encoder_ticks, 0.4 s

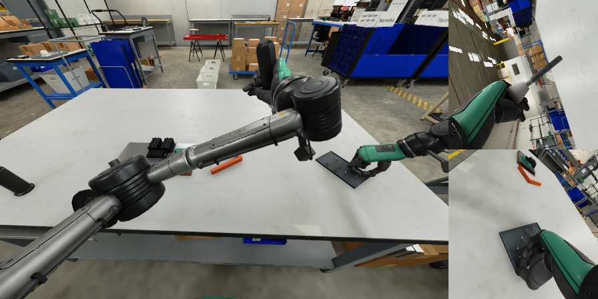R joints 50 56 -16 62 89 -90 -78, 541 -466 -1, -2 -2 -100, 42 91 -3, 0, tips 17 38 106, 19 52 108, 7 44 68, -10 41 61, -21 40 55. L joints 81 -2 -65 99 -19 -102 -9, 584 -52 281, 66 69 -30, -75 65 -16, 0, tips 16 -63 116, 22 -47 118, 4 -32 116, -10 -37 74, -23 -36 71. Torso joints 152. Base. Head 2 29. Camera 200 2 434, 73 2 -69, 3 -100 -1
2615,2683,1866,2757,3065,1026,1165,0,17,38,106,19,52,108,7,44,68,-10,41,61,-21,40,55,2968,2021,1313,3172,1831,883,1950,0,16,-63,116,22,-47,118,4,-32,116,-10,-37,74,-23,-36,71,152,0,0,2048,2065,2377

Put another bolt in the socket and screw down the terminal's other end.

2620,2687,1868,2763,3065,1019,1172,0,17,41,105,19,51,107,7,44,69,-10,41,61,-22,40,56,2968,2019,1317,3173,1833,881,1950,1,24,-73,110,19,-36,112,4,-32,116,-10,-40,66,-21,-39,59,152,0,0,2048,2066,2377
